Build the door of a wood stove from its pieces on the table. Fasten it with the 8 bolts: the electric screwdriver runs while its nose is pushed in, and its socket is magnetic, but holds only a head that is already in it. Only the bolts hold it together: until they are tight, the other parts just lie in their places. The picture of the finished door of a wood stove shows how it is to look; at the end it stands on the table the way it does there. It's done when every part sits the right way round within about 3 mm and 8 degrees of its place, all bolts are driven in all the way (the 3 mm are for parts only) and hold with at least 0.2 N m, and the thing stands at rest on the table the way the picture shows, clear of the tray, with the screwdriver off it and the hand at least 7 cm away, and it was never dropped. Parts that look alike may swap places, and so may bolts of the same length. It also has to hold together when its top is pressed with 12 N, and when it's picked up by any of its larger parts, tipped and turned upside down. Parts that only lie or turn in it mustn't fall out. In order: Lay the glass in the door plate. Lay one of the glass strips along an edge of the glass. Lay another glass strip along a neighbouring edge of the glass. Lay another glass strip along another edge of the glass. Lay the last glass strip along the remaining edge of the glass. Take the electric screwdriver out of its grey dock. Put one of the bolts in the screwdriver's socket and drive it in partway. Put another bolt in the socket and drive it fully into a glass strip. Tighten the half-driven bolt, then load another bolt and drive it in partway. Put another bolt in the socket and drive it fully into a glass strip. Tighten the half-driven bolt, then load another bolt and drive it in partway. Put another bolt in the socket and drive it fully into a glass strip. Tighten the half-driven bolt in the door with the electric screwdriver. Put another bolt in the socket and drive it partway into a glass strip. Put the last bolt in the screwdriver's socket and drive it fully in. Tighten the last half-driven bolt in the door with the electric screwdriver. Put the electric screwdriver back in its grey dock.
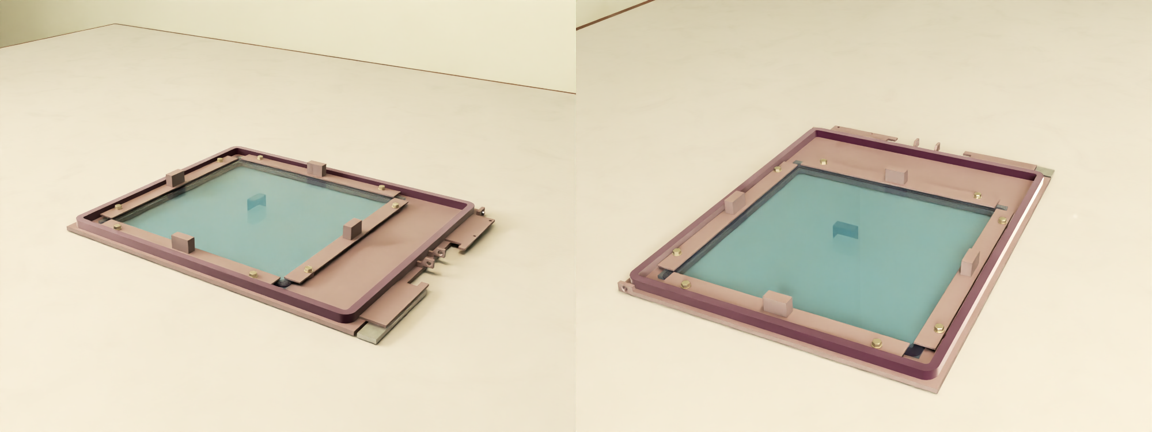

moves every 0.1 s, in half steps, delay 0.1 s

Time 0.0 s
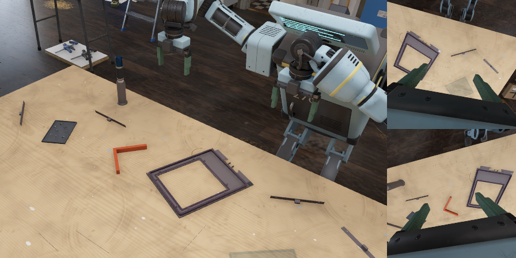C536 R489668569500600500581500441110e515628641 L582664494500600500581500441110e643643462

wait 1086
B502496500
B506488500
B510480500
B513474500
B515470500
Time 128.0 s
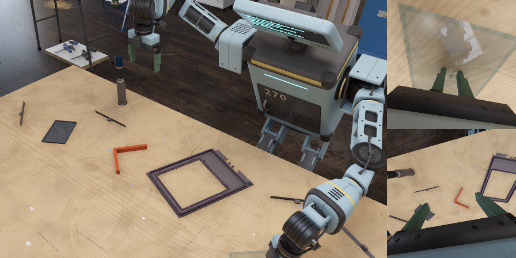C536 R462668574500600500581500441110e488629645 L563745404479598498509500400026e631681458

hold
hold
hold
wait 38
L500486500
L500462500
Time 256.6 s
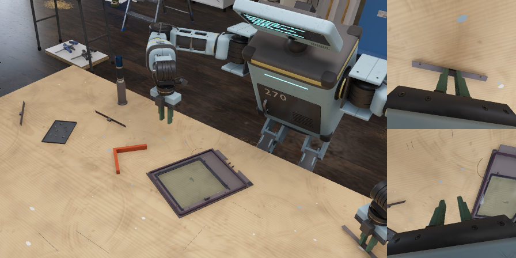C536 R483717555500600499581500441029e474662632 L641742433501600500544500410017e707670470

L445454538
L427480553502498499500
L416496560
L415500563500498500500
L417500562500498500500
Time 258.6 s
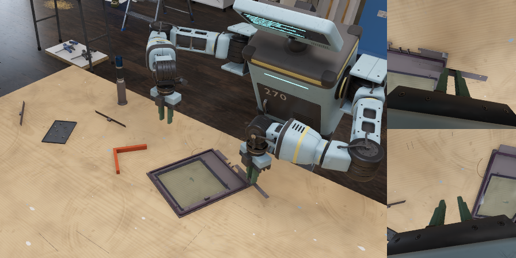C536 R483717555500600499581500441029e474662632 L557733494501600500550500413017e626677459

L416498560
L422500558501498502500
L430504551e434498550
L440512542
L457522528
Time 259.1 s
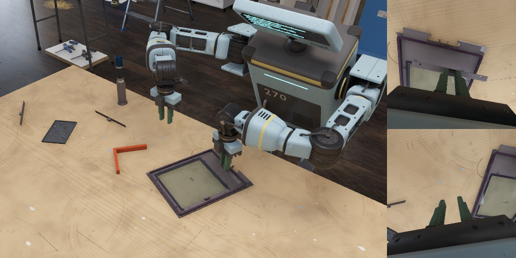C536 R483717555500600499581500441029e474662632 L538733509501600500552499415017e603678473

R500500500 L478536515
L492536507
L498528501
L498516501
hold
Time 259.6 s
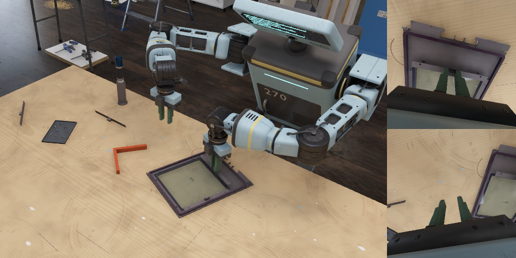C536 R483717555500600499581500441029e474662632 L530740514501600500552499415017e598682478

hold
hold
L502500499500498500500
hold
L500500500
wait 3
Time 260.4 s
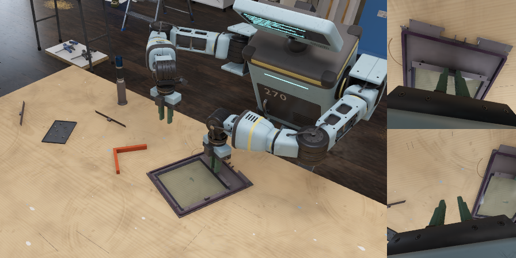C536 R483717555500600499581500441029e474662632 L530742514500600500553500415017e598682478

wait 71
L500502500
L500506500
L500508500498500501500
L500506500
L501504502
L501504502498500501500
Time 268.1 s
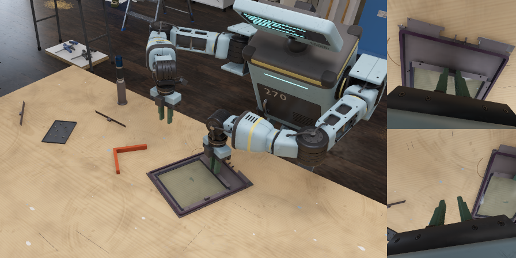C536 R483717555500600499581500441029e474662632 L530743514500600499553499415017e598683479

L500504500
hold
hold
L500502500
hold
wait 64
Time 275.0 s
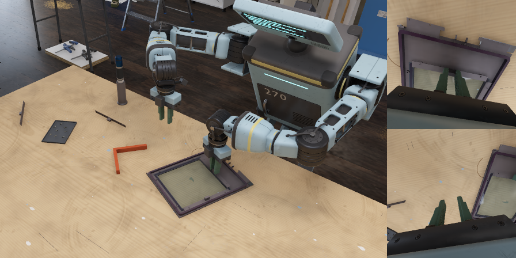C536 R483717555500600499581500441029e474662632 L530744514500600498553499415017e598683479

hold
hold
hold
hold
hold
hold
hold
hold
hold
hold
hold
hold
hold
hold
hold
hold
hold
hold
hold
hold
hold
hold
hold
hold
hold
hold
hold
hold
L502502499
L504502499
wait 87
L499502498499500498514
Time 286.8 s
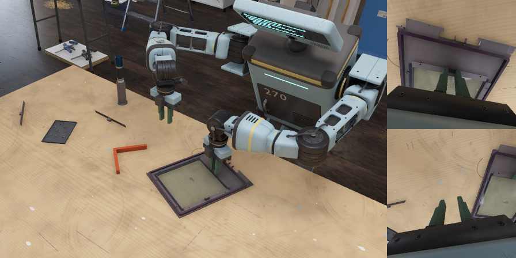C536 R483717555500600499581500441029e474662632 L530744514500600499553499415017e598683478

L499502498499500498512
hold
hold
hold
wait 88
R498500501500502500483
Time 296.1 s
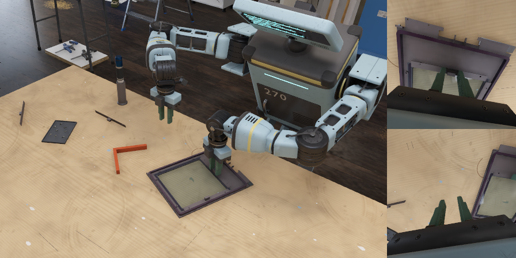C536 R483717555500600499581500441029e474662632 L530744514500600498553498415029e598683479

R489502506503508501500 L500484500
R478506511503516501500 L501464502
R462510520503528503500 L500454500e498470492
R450512528504538505500 L500454500
R436516535506550505500 L500464500
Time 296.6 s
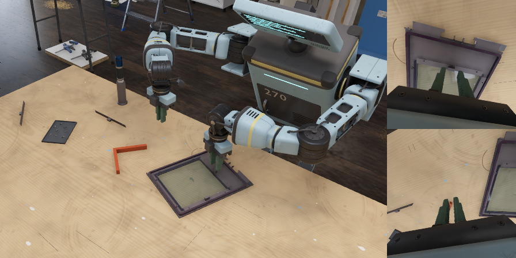C536 R478718557498600501573502432012e474663633 L530738514500600498553498415029e597680478

R423518543508558506500 L500474500
R416522548510564505500e505500517 L500488500
R415522548510566505500
R415522550511566503500
R416522552511566503500
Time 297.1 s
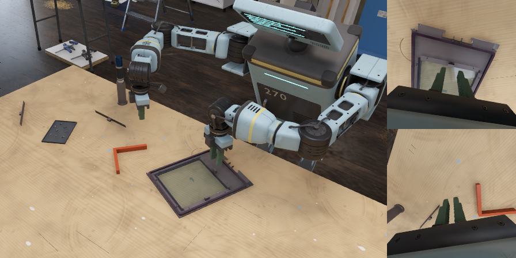C536 R455724570498599511521511403012e476664638 L530732514500600498553498415029e597676477

R418520547511564501500
R423520543510562499500
R432516538508556499500
R439514534508550499500e492498475
R448516529508542499500
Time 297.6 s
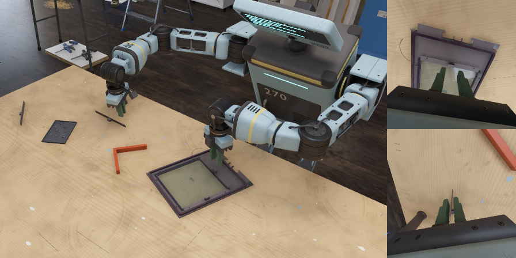C536 R436728581507598519469520407012e475666635 L530732514500600498553498415029e597676477

R455516525506534498500
R471522522504526499500
R484528516502516499500
R495528510500508500500
R500522506
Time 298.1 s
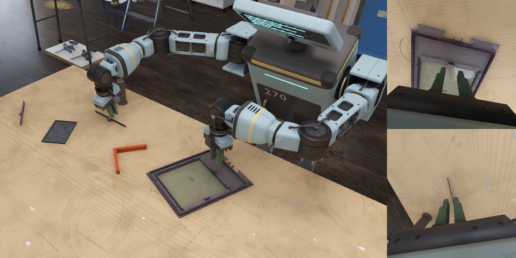C536 R426734587515597520444525421012e473667629 L530732514500600498553498415029e597676477

R501512504
hold
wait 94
R500502500
R505512503
R511526503
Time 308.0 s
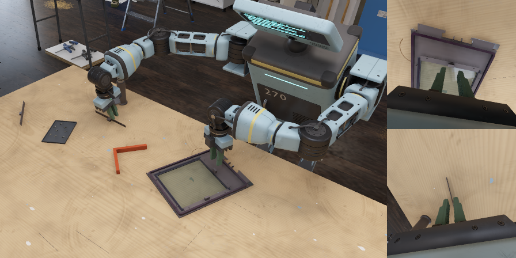C536 R426737588515597520443525421012e473668629 L530732514500600498553498415029e597676477

R512530505
R507524502
R505518503
R503516503
R501512502
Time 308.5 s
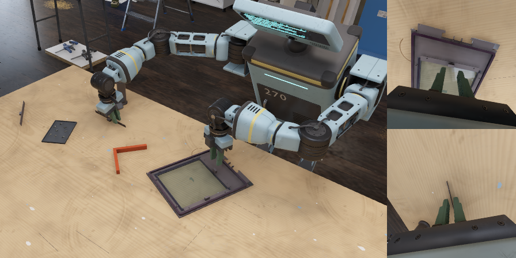C536 R429743589515597520443525421012e473670630 L530732514500600498553498415029e597676477

hold
hold
R500500500502500499488
hold
hold
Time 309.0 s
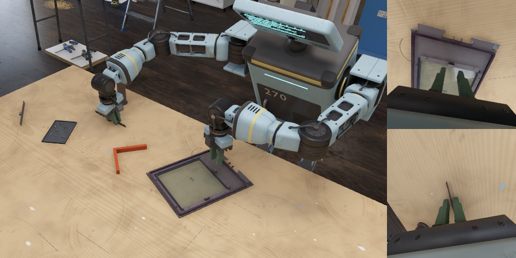C536 R429745589515597520443525422011e473670630 L530732514500600498553498415029e597676477

hold
hold
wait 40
R500494500 L501498497500502500504
R500474500 L503492497499502503500
R505452496498498501500 L507484496499502504500
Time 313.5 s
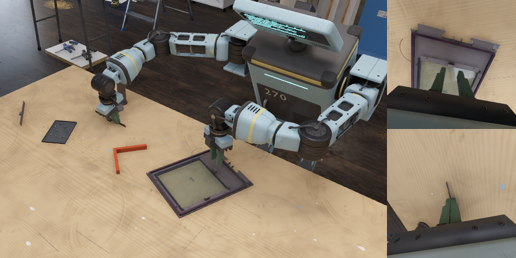C536 R429745589515597521443525422000e473670630 L530732514500600498552498415029e597676477

R520438485493488504500 L513478494499504504500
R539438471485476507500 L516474491501506504504
R559454454478464509500 L516470491499508504504
R574472441471456509500 L520464490499508504500
R582478434469454508500 L522458489500508506500
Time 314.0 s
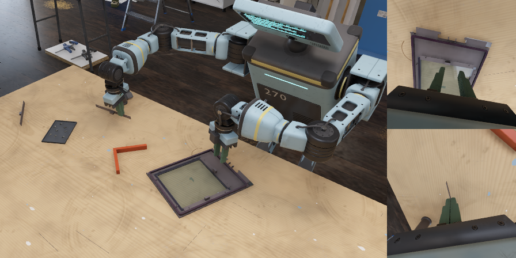C536 R437731583507599512456514411000e476666639 L533726512496600498548500413033e601674473

R586478433466452505500 L522456485500508506500
R588478432465450501500 L525456486500510506500
R590478432466452498500 L525454486501510508503
R591478431467452496500 L523456486501510508500
R592478433468450491500 L523456486500508506494e529474480
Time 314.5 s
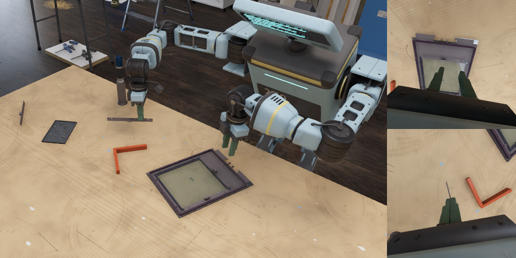C536 R457725567503599486495487401000e480666648 L539715509490599498542502409036e609669467

R592476433467450488500e496494493 L524454488500508506500
R592476433468452485500 L524454488500510506500
R595476434470452484500 L523454486501510508500
R597478436471450482500e484500463 L525458486501510508500
R596476438472450477500 L525456486500510506500
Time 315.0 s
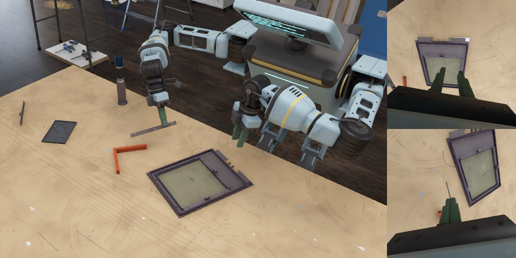C536 R482719550523590464535458416000e478666645 L545703506483599499533505406030e618662462

R596474440475452474500e477500442 L523456486502508506500
R597474442479452473500 L524458488502508506500
R593470443479452473500 L523456486502508506500
R594470447482452470500 L519456488500508506500
R595474449486452469500 L518464490502508506500
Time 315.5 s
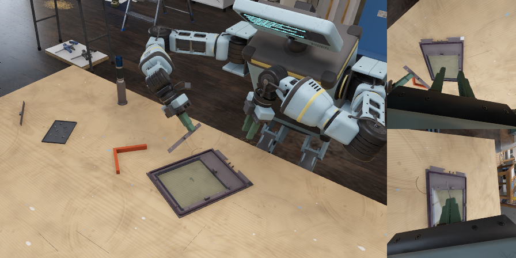C536 R511711532562571465554430454000e473667628 L552690502476597502524508403030e626659458

R595474449488452468500e492522389 L518468492502508506500
R591474450490454469500 L516478491502508506500
R581472458493458471500 L508494493502506506500
R572474462496462474500 L501506496501504504500
R561480468499468477500e526540410 L497518499
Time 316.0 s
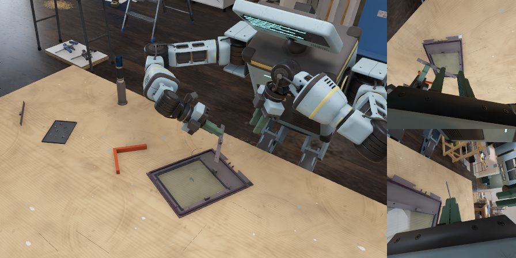C536 R535704519588546492545412484000e472673599 L557683499470595505516511402030e632658456

R550484474500474481500e531548425 L496520501
R540488479501480485500e529546440 L494518502
R531492484500484487500e525540452 L494516502
R522494489499488492500 L496510501
R513496494501494496500e515518481 L498504501
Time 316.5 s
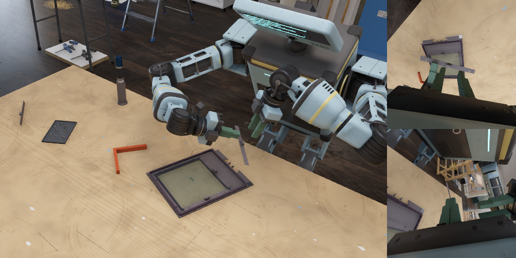C536 R547700513594532513533406493000e479684580 L556687499470595506516511402030e632661456

hold
R502500499
hold
hold
hold
hold
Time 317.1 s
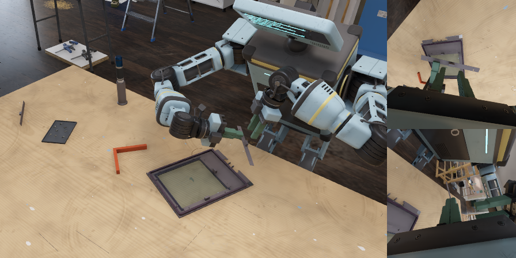C536 R550699512594529517530405494000e481687578 L555688500470595506516511402030e632661456

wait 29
L496510501
L492526502499500503500
L489536504499500504500
L489536504499500504500
L490530503499500504500
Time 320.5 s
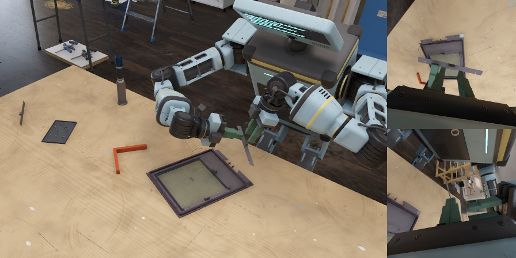C536 R550699512594529517530405494000e481687578 L553693500468595505516511402030e632664456

L494524502
L496518499
L494516500
L496512501
hold
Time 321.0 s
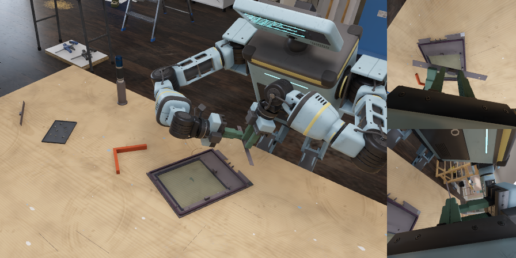C536 R550699512594529517530405494000e481687578 L552699500467594505515511402030e632668456

hold
L500500500498500501470
hold
hold
hold
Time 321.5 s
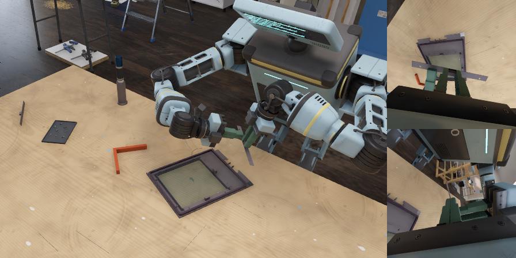C536 R550699512594529517530405494000e481687578 L552700500467594504515510402017e632668456

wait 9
R500500500500498500514
R500500500500498500512
hold
hold
hold
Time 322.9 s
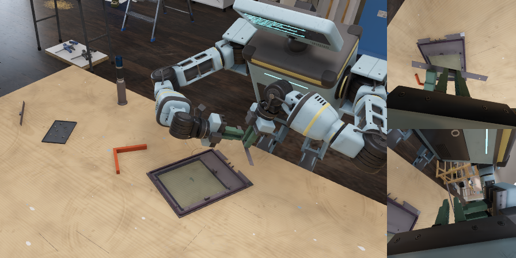C536 R550699512594529517530405494012e481687577 L552700500467594504515510402017e632668456

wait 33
R494498500
R475492495
R455482491
R443464491
R444446490
R467432494
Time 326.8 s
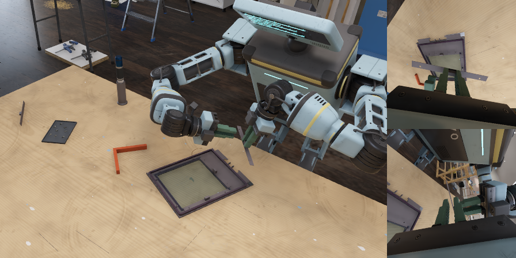C536 R541695510594529517530405494012e481684577 L552700500467594504515510402017e632668456

R489428497 L502494499
R498436501 L508480498
R500450500e500490494 L510470499
R500466500 L508474499e506480498
R500478500 L506482498
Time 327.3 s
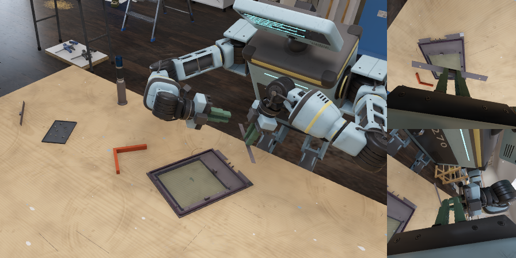C536 R537678509594529517531405494012e480678575 L553696500466594504515510402017e632666456

L504490499
hold
hold
hold
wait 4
B500497500
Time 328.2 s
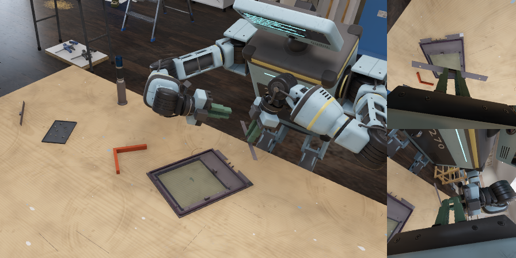C536 R537675509594529517530405494012e480677575 L554694500467594504515510402017e633664456

B500491500
B500485500
B500481500
B500476500
B500472500
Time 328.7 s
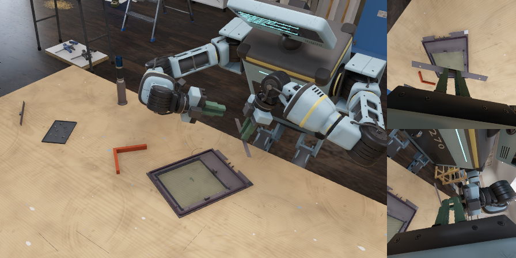C536 R531675513594529517530405494012e476677578 L548694504467594504515510402017e629664459

B500469500
B500466500
B500464500
B500464500
B499464500
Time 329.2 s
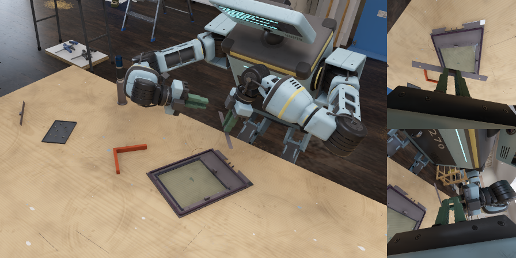C536 R517675524594529517530405494012e462677588 L534694515467594504515510402017e615664469

B499464500
B500465500
B500468500
B500471500
B500474500
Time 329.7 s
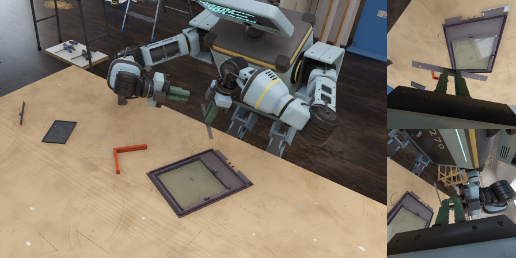C536 R502675535594529517530405494012e447677600 L519694526467594504515510402017e600664481

B500478500
B500483500
B500489500
B500494500
hold
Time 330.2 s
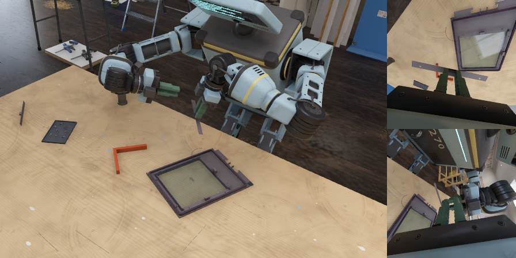C536 R494675541594529517530405494012e438677606 L511694532467594504515510402017e591664487

hold
hold
hold
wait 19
R497500499 L499502498
R482500491500502506500 L491512486499496496500
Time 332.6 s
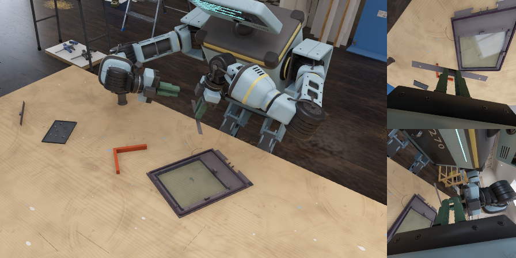C536 R494675541594529517530405494012e438677606 L511694532467594504515510402017e591664487

R465502482498502513500 L482526470500492494500
R439502473496504520500 L473540456499490490500
R420504467495506529500 L467552443498486488500
R404506468494508540500 L460560433498484486500
R392508476495510550500e507434487 L459564429500482485500
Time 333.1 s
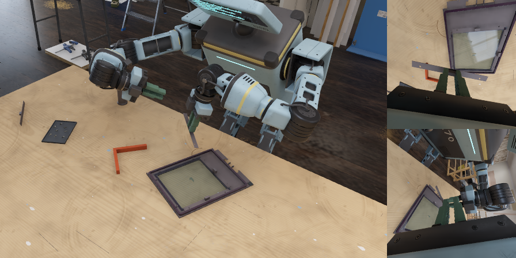C536 R479676535588546513547412496012e439671603 L505703521475597501525508404017e588667488

R384506499494512561500 L459564429500482485500
R386504526494514567500 L459562431500482485500
R406502559496516568500 L457562432500482485500
R430500585498514566500e462458606 L457562432501482485500e446510528
R457500602500512559500 L459558436501484485500
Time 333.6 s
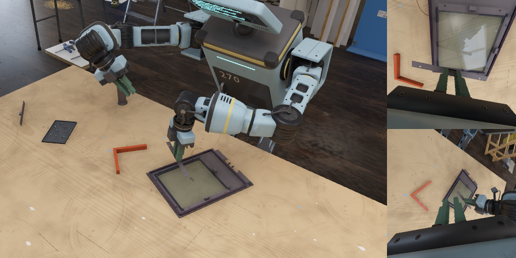C536 R452677541550587501586451490012e436656610 L494721502489599499541504409017e578673493

R478500608501510550500 L465554442500486487500
R494500600501508542500 L473552454499488490500
R504498591502506533500 L478548465500490494500
R508498579503504524500 L485546480
R509498567502504520500 L493544490499498498500
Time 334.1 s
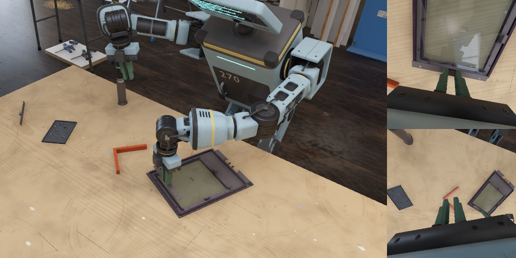C536 R448677565513599498598487483012e430651637 L487734490499600500551500414017e563676502

R508498550502504514500 L499534496
R506498538503502510500e503492530 L500522500
R506500525502502506500 L500512500e502502499
R504498513
R502498506
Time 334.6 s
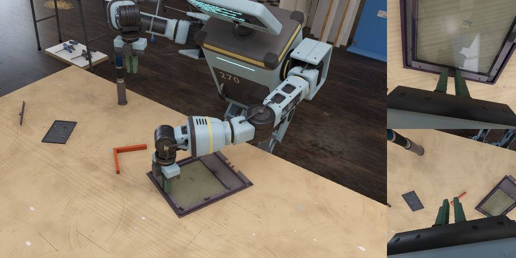C536 R450677578500600499598500480012e430650648 L486742488500600499552499415017e561681504

hold
hold
hold
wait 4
R500500500501500502500
hold
